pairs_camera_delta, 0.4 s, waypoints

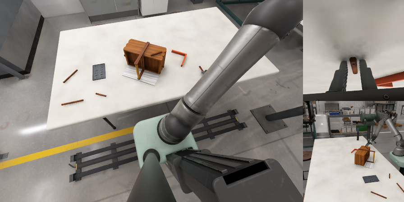R 406 -223 770, -21 -28 94, -95 28 -12, 20. Base. Camera 631, 0 -40 -91

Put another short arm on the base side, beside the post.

position x=+0 y=+0 z=+0 grip=-6 | base forward=+0 left=+0 turn_left=+0.0
